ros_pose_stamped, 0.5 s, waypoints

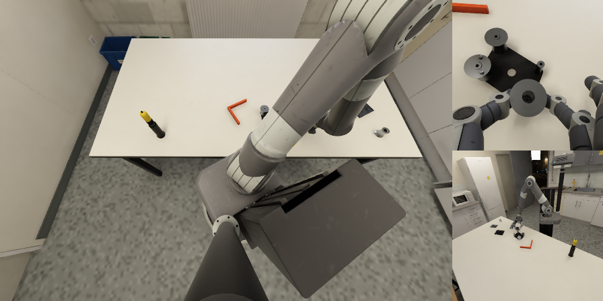R 212 -400 78, 60 -9 -79, -9 -99 5, 26, tips 0 -26 175, 30 94 176, 0 23 178, -30 95 176. Base. Head -30 68. Camera -11 128 764, 32 -19 -93, -50 -87 0
pose: {position: {x: 0.2125, y: -0.3997, z: 0.0782}, orientation: {x: 0.946, y: -0.034, z: 0.319, w: 0.038}}
gripper: {position: 0.0258}
thumb: {thumb_x: 0.0000, thumb_y: -0.0264, thumb_z: 0.1751}
index: {index_x: 0.0303, index_y: 0.0943, index_z: 0.1763}
middle: {middle_x: 0.0000, middle_y: 0.0227, middle_z: 0.1778}
ring: {ring_x: -0.0303, ring_y: 0.0947, ring_z: 0.1760}
base: {forward: 0.0000, left: 0.0000, turn_left: 0.000}
head: {pan: -0.524, tilt: 1.188}

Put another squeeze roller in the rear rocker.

pose: {position: {x: 0.2125, y: -0.4016, z: 0.0708}, orientation: {x: 0.944, y: -0.036, z: 0.326, w: 0.033}}
gripper: {position: 0.0113}
thumb: {thumb_x: 0.0000, thumb_y: -0.0068, thumb_z: 0.1679}
index: {index_x: 0.0303, index_y: 0.0940, index_z: 0.1764}
middle: {middle_x: 0.0000, middle_y: -0.0067, middle_z: 0.1652}
ring: {ring_x: -0.0303, ring_y: 0.0945, ring_z: 0.1759}
